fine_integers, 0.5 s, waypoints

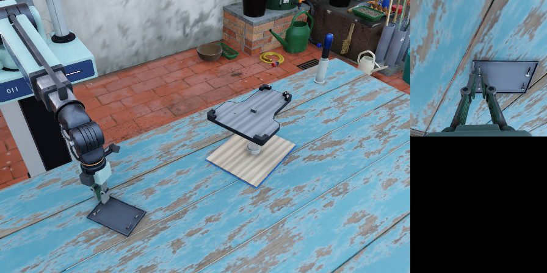R 583 41 40, 1 -2 -100, 83 55 0, 11. Base. Camera 1346 -87 878, -64 42 -65, 55 84 0
58309,4144,3973,14749,27535,-193,1100,0,0,0

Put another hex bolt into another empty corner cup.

58800,3474,2248,14731,27522,-203,1100,2,21,1
